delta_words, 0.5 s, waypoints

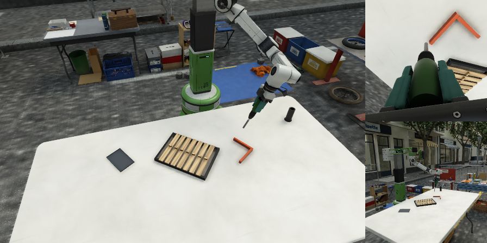R 388 789 952, -32 95 -2, 7 0 -100, 37. Base. Camera 1032, -2 68 73, 100 3 0

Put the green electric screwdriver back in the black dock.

R right 162 up 37 away 86 tipaway 1 tipright 13 close 37 B500500500
